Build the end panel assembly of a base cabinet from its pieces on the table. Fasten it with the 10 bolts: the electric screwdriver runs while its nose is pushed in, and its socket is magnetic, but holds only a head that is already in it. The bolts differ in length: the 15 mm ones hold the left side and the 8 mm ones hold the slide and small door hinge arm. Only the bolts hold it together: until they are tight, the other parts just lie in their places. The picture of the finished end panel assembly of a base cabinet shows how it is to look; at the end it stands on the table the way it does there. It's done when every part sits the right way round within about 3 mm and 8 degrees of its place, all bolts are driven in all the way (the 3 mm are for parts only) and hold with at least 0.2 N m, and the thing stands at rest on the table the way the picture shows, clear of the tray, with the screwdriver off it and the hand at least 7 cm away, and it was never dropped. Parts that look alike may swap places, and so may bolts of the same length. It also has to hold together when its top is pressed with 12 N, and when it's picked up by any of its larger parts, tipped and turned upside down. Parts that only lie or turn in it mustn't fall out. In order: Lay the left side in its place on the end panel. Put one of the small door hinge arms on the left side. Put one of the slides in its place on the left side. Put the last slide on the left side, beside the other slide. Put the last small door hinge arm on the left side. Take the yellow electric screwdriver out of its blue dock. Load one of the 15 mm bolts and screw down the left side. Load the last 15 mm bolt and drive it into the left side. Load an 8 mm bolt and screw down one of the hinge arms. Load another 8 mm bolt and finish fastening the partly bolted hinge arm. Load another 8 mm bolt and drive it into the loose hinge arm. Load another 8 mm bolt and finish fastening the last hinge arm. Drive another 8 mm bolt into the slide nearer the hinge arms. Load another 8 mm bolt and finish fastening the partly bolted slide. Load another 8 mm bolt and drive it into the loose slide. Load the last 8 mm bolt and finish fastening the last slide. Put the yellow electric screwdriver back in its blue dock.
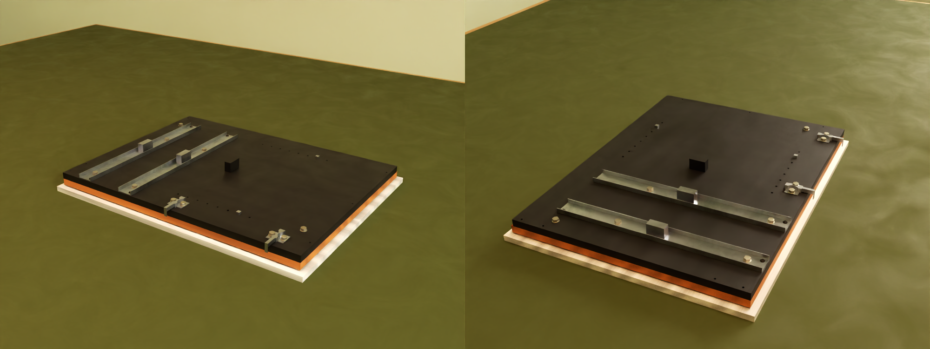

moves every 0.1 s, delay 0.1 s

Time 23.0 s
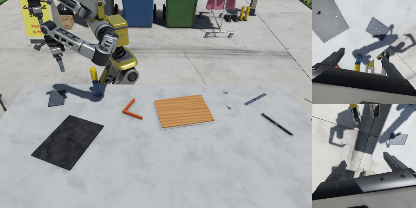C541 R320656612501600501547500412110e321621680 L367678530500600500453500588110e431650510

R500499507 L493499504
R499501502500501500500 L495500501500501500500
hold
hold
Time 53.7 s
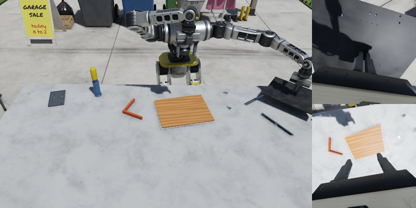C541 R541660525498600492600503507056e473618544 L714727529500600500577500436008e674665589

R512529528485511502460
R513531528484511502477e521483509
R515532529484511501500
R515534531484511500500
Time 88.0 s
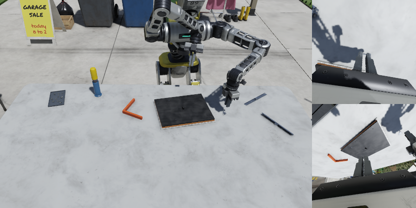C541 R554692553485584448596500472004e509605555 L607734509500600500521500402011e655667561

hold
hold
hold
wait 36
L499503500
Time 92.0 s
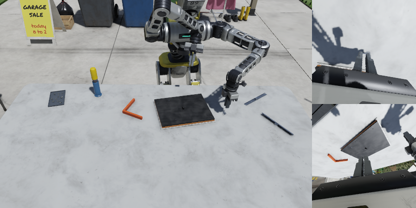C541 R554692553485584448596500472004e509605555 L606735508500600500517500401011e655668561

L497507501500501500500
L494512501
L492516501500501500500
L494515500
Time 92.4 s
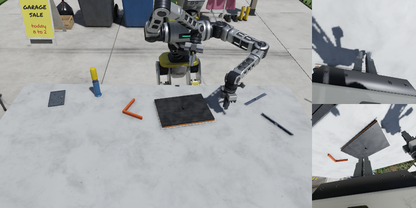C541 R554692553485584448596500472004e509605555 L604740509500600500515500401011e653670560

L498510499
L500507499
L500505499
hold
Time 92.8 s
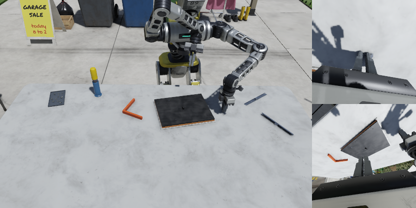C541 R554692553485584448596500472004e509605555 L604743508500600500515500401011e652671559

hold
L500500500500500500489
hold
hold
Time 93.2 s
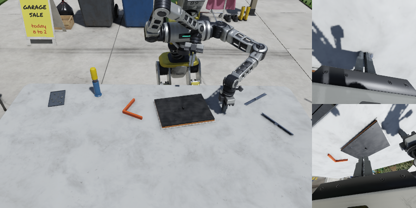C541 R554692553485584448596500472004e509605555 L604744508500600500515500401000e652672559

L500500500
hold
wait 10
L500499500
L500496500
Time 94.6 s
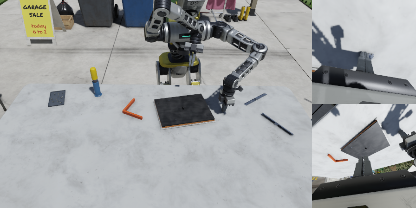C541 R554692553485584448596500472004e509605555 L604744508500600500515500401000e652672559

L501489500
L501481499
L500474500
L500473501
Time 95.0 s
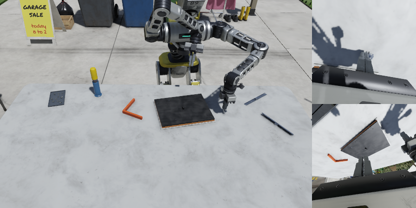C541 R554692553485584448596500472004e509605555 L604736508500600499515499401000e653668560

L500480500
L499490500
L499497500
hold
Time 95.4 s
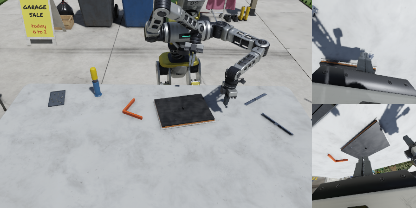C541 R554692553485584448596500472004e509605555 L604730508500600500515499401000e654666560

hold
hold
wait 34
R501500499500501498500 L499497501500500502500
R501499498501503495511 L498492501500500506500
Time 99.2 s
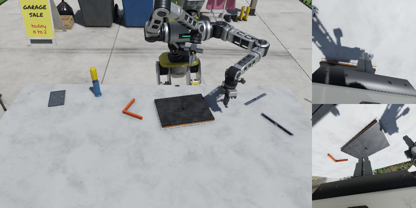C541 R554692553485584448596500472004e509605555 L604730508500600500515500401000e654666560

R502497495502509486500 L494482502498500514500
R504494490504515477500 L490471504497500523500
R506493487507519472500 L486462506496501531500
R507493486509521470500 L483457507496501536500e525504532
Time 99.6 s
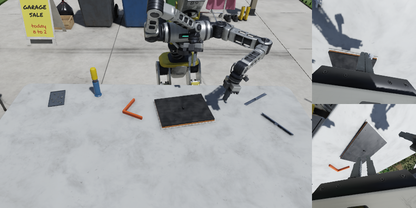C541 R555690549499589454587478456015e500605552 L600720510474596496515500401000e660666566

R508493486511523470500 L484456506496500536500
R509492487513523469500e457515493 L485456506495500536500
R508492486516524470500 L486457506495500537500
R507492485518523471500 L487457506495500538500
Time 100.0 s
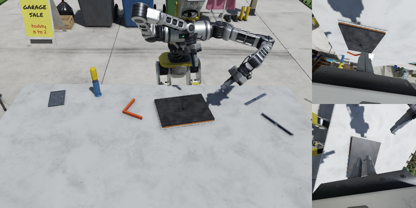C541 R559687543527590466549457425015e480611548 L593701512428568490514500401000e669669579

R507493485520523471500 L487459505495501538500
R507493487522522472500e465528497 L488461505495501538500
R507494487524521474500 L491467505496500532500
R507494486526520475500 L494476506497500524500
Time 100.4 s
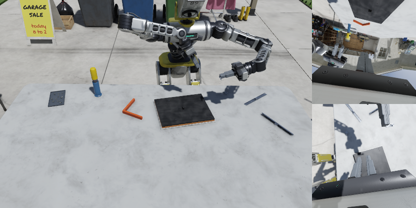C541 R562684537555581480503475403015e463623545 L588683515403519486514500401000e672677587

R506494485527519476500 L496486504498500515500
R506494486527517478500 L497493502499500507500
R506495486529515479500
R506495486531514479500
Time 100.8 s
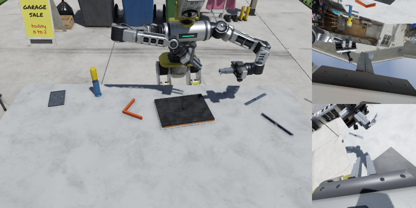C541 R566681530579561494472528408015e451641543 L587677516401500486514500401000e671683590

R506495485533512479500
R506495485534510480500
R505495485535508481500
R504495485536506481500
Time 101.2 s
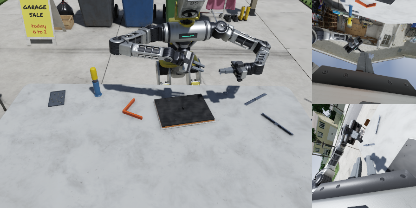C541 R568679523594535505475577441015e447659542 L587677516401500486514500401000e671683590

R503496486537504482500
R503497486536502483500
R504498486530500486500
R506500487521499490500
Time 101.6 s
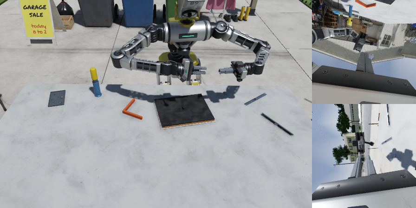C541 R569677517599509512493599485015e449674542 L587677516401500486514500401000e671683590

R511500493511499495500
R516500499504500498500
R520500501
R520501501
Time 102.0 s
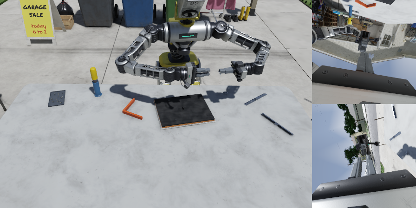C541 R575677515599500514500600500015e454681539 L587677516401500486514500401000e671683590

R515501501
R508500501
hold
hold
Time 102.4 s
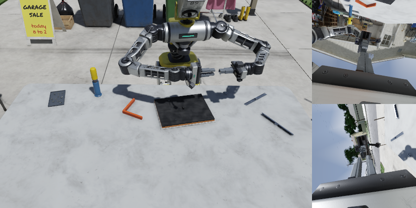C541 R580678515599500514500600500015e459682537 L587677516401500486514500401000e671683590

hold
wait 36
R501500500500500500496
R502500500
R505500500501500500500
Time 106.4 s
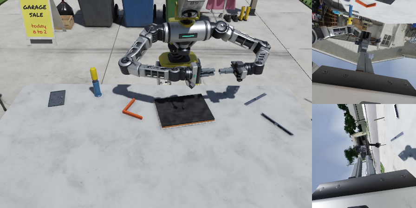C541 R580678515599500513500600500011e460682537 L587677516401500486514500401000e671683590

R509500500
R513499501501500499500
R513499502
R510500502
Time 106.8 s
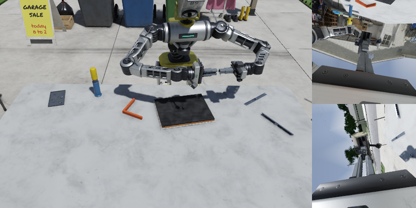C541 R584677515599499514501600501011e463682535 L587677516401500486514500401000e671683590

R507500501
R504501500
R502500500
hold
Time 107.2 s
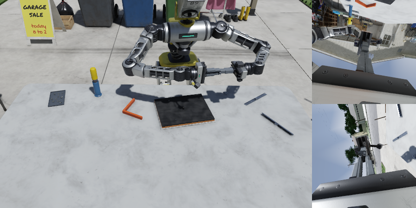C541 R587677516599499513501600501010e465682534 L587677516401500486514500401000e671683590

R501500500500500500489
hold
hold
hold
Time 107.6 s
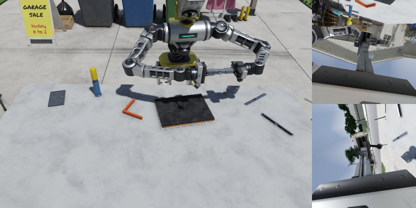C541 R587677516599499513501600501002e465682534 L587678516401500486514500401000e671683590

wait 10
L499500501500501500514
L499500501500501500509
hold
R501500501
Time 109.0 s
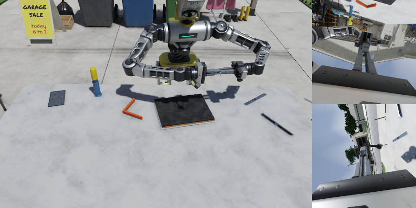C541 R587677516599499513501600501002e465682534 L587678516401501486514500401008e671683590

hold
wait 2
L502499500
L507499501
L516499502
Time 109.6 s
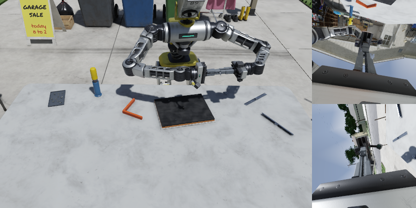C541 R587677516599499513501600501002e465682534 L587677517401500487513500401008e671683590

L523500503
L530500503
L531500504
L524500503
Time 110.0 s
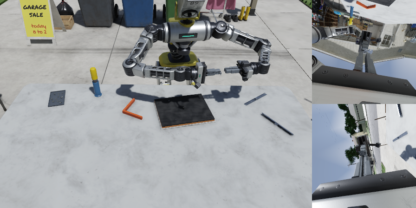C541 R588677516599499513501600501002e465682534 L597677518401500486514500401008e673681594

L515500502
L506500501
hold
L500500500
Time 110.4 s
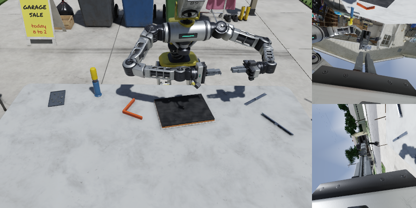C541 R588677516599499513501600501002e465682534 L604677519401500486514500401008e674680597

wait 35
R498501499500500501500 L501501499502500500500
R495502497500500503500 L503502498504500498528
R484509490499500508500 L508506496510499494500
R469519481497500516500 L514512494519498489500
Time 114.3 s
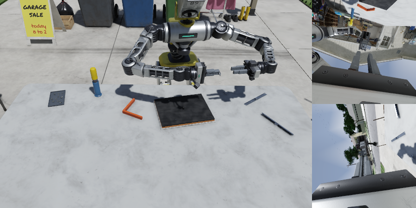C541 R586678515599502514497600501002e465681534 L605678518401503486514504401036e674679597

R459525477496500521500 L522518490527496484500e501484493
R456528479496500523500 L528522487533493480500
R456530484496500524500 L531524486534490479500
R456531487496500525500 L530524486532488479500
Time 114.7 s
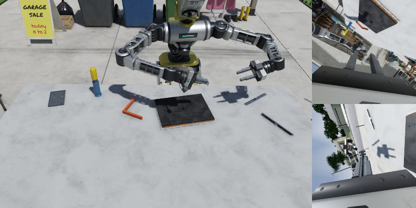C541 R566691505592538512463593495002e454664537 L618688513408538487531545416036e674672592

R455530491496499525500e491470507 L529523487530485479500
R453529495496499526500 L528523488528483479500
R453528501496500526500 L528524489526481480500
R456528506496499525500 L529526489525478480500
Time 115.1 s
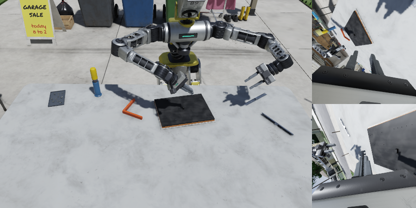C541 R548703502574567509434575489002e451655540 L629697508425565490560560447036e673669587

R459527511496499525500 L530527490523476479500
R461526516496499525500 L530527490520475478500
R461527522496499525500 L530527490518474478500
R461529529497499525500 L531528489516472478500
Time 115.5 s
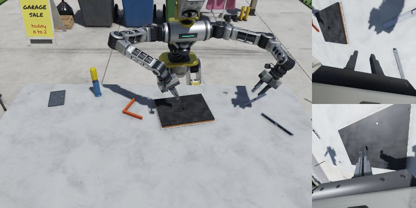C541 R527716509540592504410540484002e447645545 L644710504457590494590543500036e669665579

R462528535497499525500e495496506 L533529487513471477500e490494484
R464525540497499524500e492508504 L535531486510469476500
R469523540497499520500e491516504 L533530487507472479500
R476521536498500513500 L528528490504479484500
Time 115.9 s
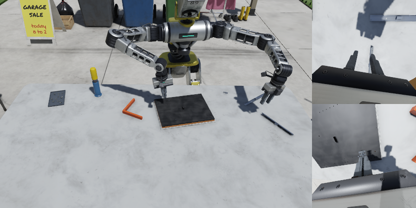C541 R512726523509600500402509482002e444645547 L657721499488599498590512541036e666663573

R484520526500500507500e494514502 L519521494502488490500
R493519513e496516499 L509511497500495496500
R498515504500500501500 L503505499
R500508501 L501503500500500500500
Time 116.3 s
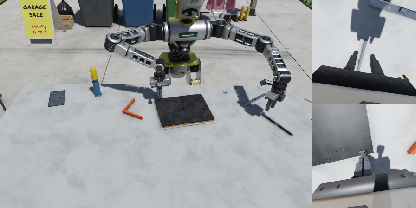C541 R506735533500600499402499482002e441652548 L664729497500600500583500556036e662664568

hold
hold
hold
hold
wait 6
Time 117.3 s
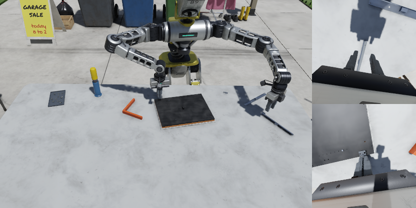C541 R506736533499600498402499482002e442653547 L664729497500600500583500556036e662665568

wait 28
R500501500
R500502499
R500504499
R501506500500499500500
R501507501
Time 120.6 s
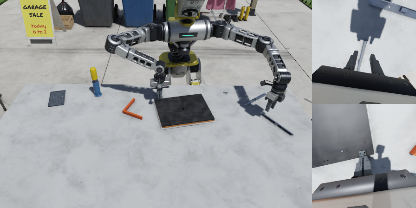C541 R506737532499600498402499482002e442653547 L664729497500600500583500556036e662665568

R500506500
R500504500
R500502500
hold
hold
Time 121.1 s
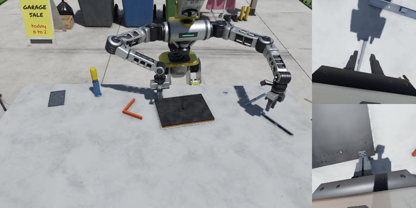C541 R507739532499600498402499481002e442654546 L664729497500600500583500556036e662665568

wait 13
R500502500500500500514
R500502500500500500511
hold
hold
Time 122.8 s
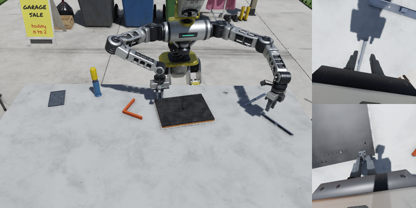C541 R507739532500600498402499481014e442655546 L664729497500600500583500556036e662665568

hold
R500501500
R500498499
R501489499
R501479499
R500478500
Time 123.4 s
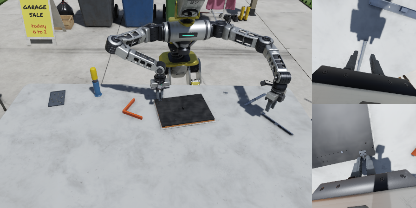C541 R507737532499600498402499481013e442654547 L664729497500600500583500556036e662665568

R500483500
R500490501
hold
hold
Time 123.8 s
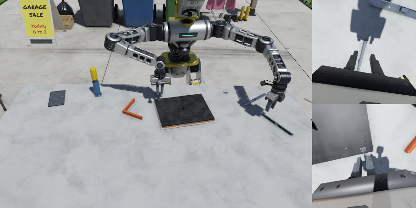C541 R507730532499600498402499481013e441651549 L664729497500600500583500556036e662665568

hold
hold
R500500500
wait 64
L500501500500500500490
L500504500
L500509500
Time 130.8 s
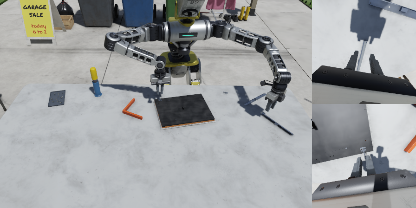C541 R507730532499600498402499481013e441651549 L664729497500600500583500556026e662665568

L500518498
L500525497
L500525498
L500521498
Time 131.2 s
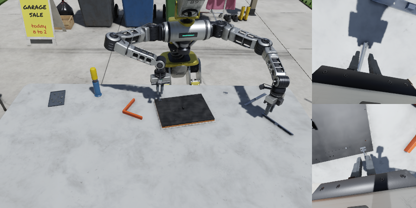C541 R507730532499600498402499481013e441651549 L664737496500600500583500556026e660668567

L500516499
L500511500
L500507500
L500504501
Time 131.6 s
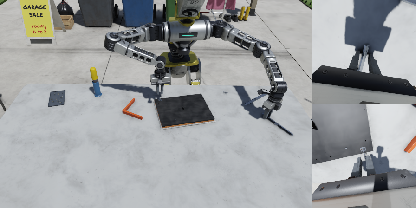C541 R507730532499600498402499481013e441651549 L665744496500600500583500556026e659672566

hold
hold
L500501500500500500474
hold
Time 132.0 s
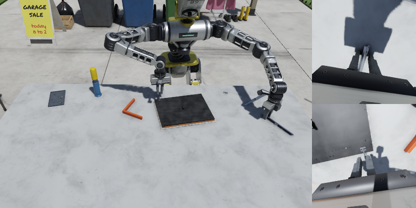C541 R507730532499600498402499481013e441651549 L665745496500600500583500556026e659672566

L500501500
hold
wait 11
L500500500
L501493501
